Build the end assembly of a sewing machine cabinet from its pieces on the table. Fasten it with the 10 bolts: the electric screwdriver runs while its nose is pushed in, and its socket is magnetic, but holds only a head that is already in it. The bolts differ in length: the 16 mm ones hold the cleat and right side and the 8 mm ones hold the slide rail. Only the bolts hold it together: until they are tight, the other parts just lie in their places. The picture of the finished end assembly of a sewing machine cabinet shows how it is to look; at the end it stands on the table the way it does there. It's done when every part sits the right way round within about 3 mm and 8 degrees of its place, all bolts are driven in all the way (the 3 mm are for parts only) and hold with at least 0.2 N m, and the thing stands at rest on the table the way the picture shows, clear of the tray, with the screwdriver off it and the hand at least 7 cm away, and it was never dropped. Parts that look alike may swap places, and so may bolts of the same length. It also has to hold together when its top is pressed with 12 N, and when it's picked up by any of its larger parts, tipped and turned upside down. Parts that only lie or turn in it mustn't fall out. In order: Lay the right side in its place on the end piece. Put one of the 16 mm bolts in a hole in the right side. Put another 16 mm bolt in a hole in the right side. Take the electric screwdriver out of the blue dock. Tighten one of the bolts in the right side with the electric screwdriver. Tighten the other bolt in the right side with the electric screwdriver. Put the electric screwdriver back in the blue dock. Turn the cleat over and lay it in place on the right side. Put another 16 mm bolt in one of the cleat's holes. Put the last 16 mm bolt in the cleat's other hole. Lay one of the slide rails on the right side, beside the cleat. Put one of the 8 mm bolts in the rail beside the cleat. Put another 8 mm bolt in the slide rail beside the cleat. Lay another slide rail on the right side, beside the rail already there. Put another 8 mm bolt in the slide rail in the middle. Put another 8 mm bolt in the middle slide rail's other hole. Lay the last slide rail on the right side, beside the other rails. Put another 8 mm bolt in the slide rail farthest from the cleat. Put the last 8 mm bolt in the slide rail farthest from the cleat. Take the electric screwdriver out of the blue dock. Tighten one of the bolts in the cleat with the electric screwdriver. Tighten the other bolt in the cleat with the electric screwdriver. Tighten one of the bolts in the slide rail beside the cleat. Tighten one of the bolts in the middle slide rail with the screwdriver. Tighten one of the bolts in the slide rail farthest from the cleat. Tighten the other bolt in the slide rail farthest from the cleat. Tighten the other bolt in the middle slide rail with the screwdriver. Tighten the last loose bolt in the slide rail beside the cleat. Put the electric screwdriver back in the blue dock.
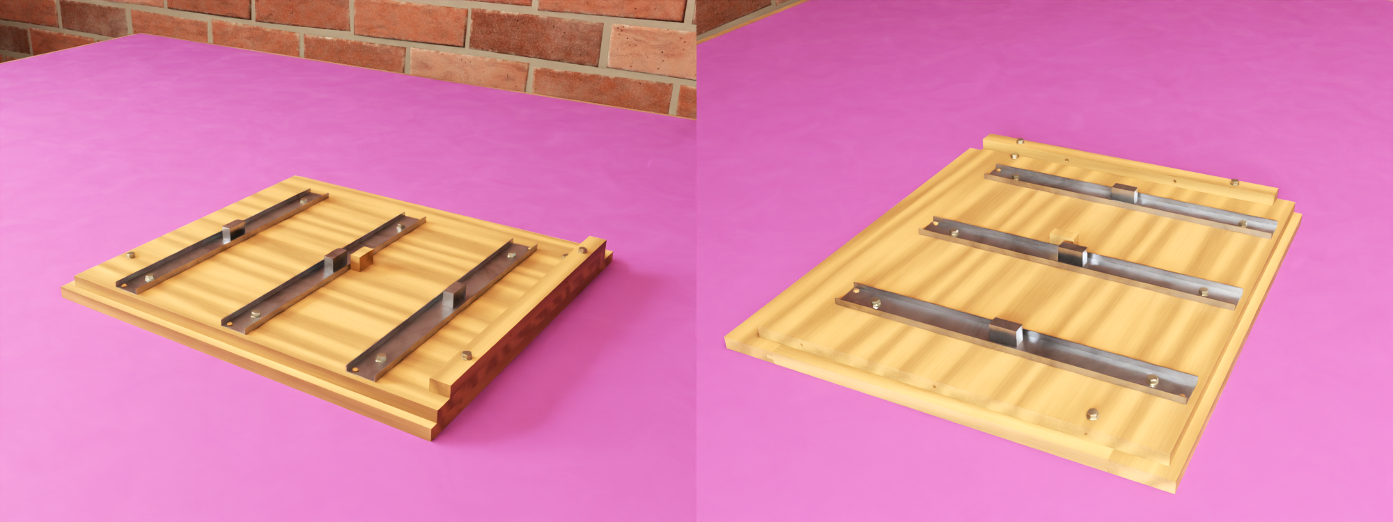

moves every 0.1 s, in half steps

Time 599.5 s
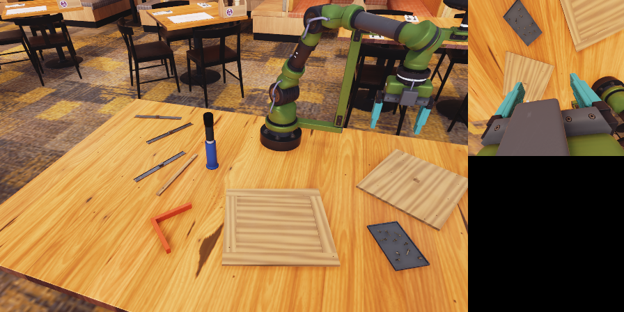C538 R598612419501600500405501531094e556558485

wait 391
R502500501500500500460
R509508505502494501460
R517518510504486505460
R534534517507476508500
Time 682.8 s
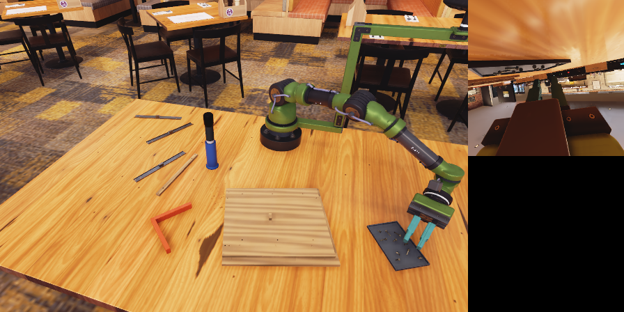C538 R609673373441547435574500433023e586613454

hold
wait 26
R500504500
R500512500500496500500
R500518500500494500500
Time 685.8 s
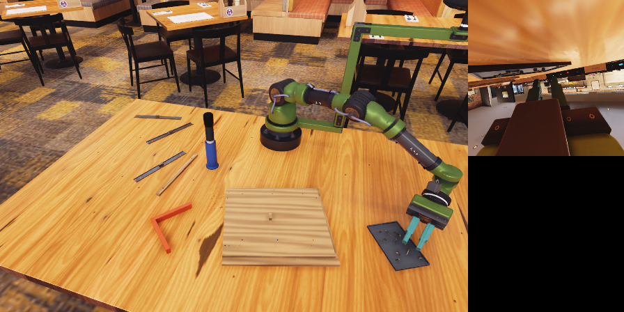C538 R609675373442547434575501434023e586613453

R500522500500492500500
R500524500
R500520500
R502512501
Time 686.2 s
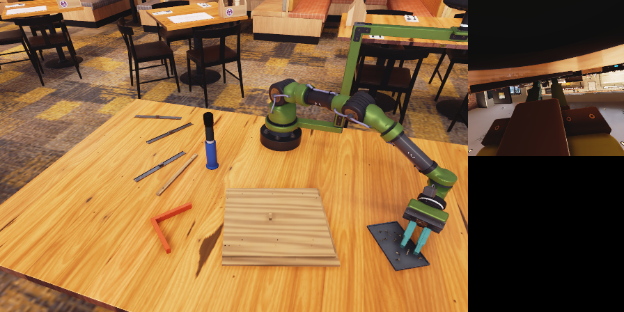C538 R608679373444547432577500436023e586614453

hold
R500502500
R500502500500500500477
hold
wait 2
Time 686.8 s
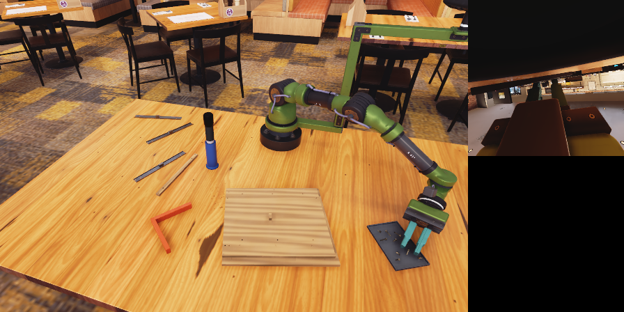C538 R609679373444547432577500436023e586615453

hold
hold
hold
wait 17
R498500499
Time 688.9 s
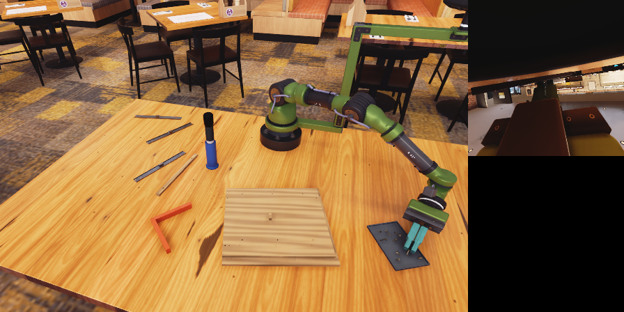C538 R609679373444547432577500436006e586615453

R498496499
R497488501503500499500
R495478504505500499500
R487472511513504498500
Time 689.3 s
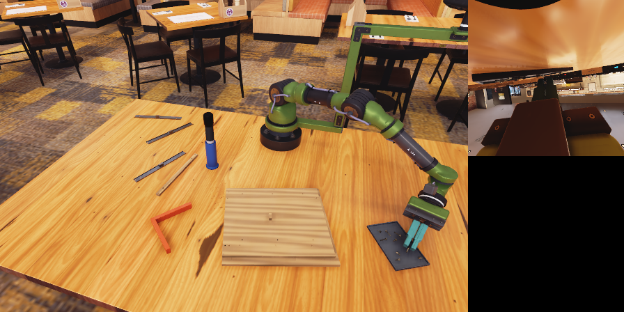C538 R608676374444549433577502436006e585612453

R475472520523508497500
R463474532536510493500
R453478542549512491500e443448483
R444480549555512485500
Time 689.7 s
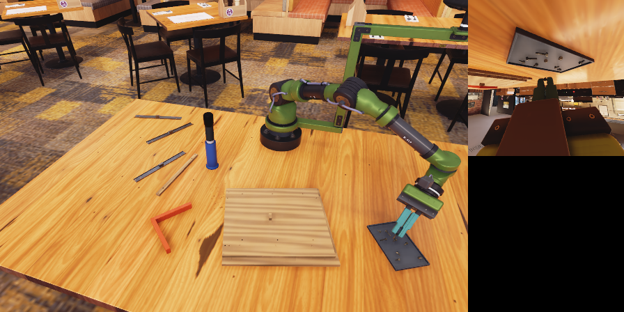C538 R599671381443568455573517434006e577602451

R440482553557512482500
R438486556555508476500
R434490559554506471500
R430492561551504467500
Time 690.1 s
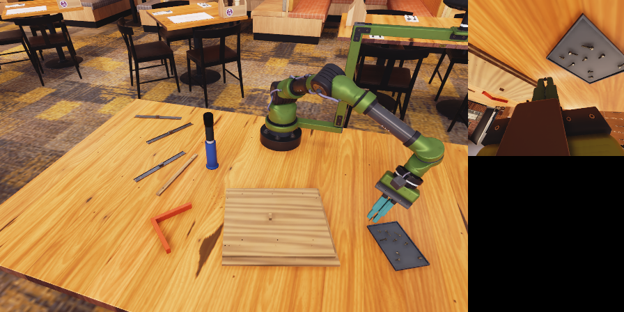C538 R586668393457589488574528439006e558591448

R429494563547502462500e377468497
R428498565543502458500
R426500564538500455500
R425506566531498453500
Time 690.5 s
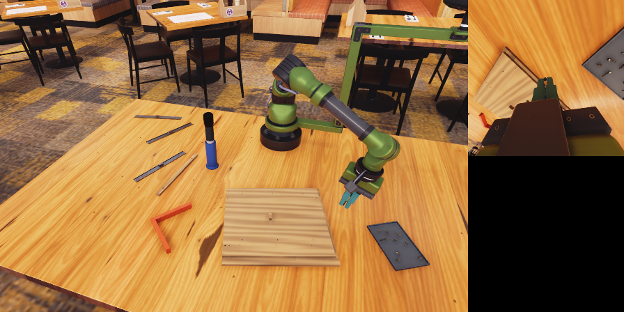C538 R571668407486598516582520446006e532584450

R427510567525498452500
R436514560519498455500
R446520550514500464500e397518535
R461524535509500475500
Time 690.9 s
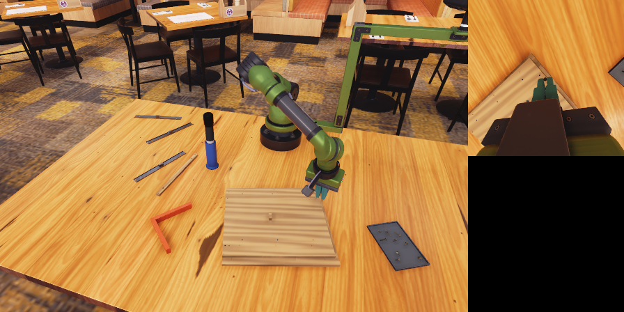C538 R558671419514595527586502449006e507584458

R477524519506500485500
R491520508
R496514502
hold
